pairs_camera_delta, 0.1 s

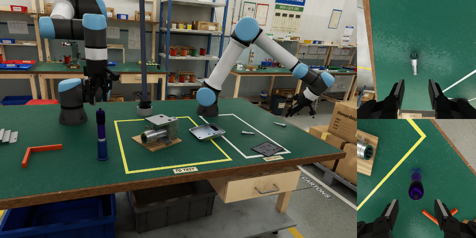R -305 -79 923, -6 93 36, -45 30 -84, 58. L 668 -31 1435, -38 64 67, -79 16 -60, 40. Camera 544, 7 -93 -36

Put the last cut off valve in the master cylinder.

R: position x=+0 y=+0 z=+0 rotation rx=+0.0 ry=+0.0 rz=+0.1 | L: position x=+4 y=+22 z=+12 rotation rx=+0.7 ry=-1.5 rz=-1.6
